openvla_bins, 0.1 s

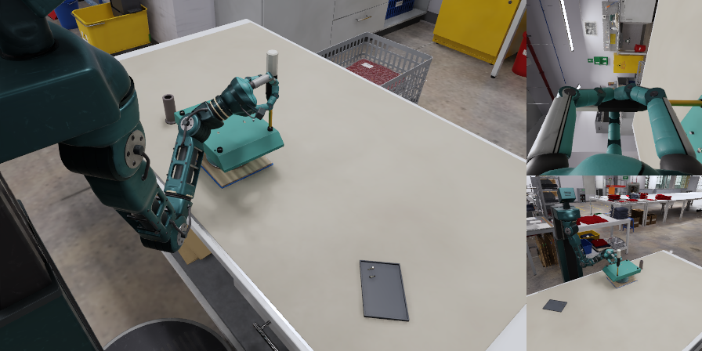R 31 -239 1062, 78 -40 48, -31 41 86, 15, tips 0 -8 143, 6 4 144, -29 16 153. Base. Camera 813, 1 -74 -67

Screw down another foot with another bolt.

128 128 128 128 128 128 0 128 128 128 128 128 128 128 128 128 128 128 128
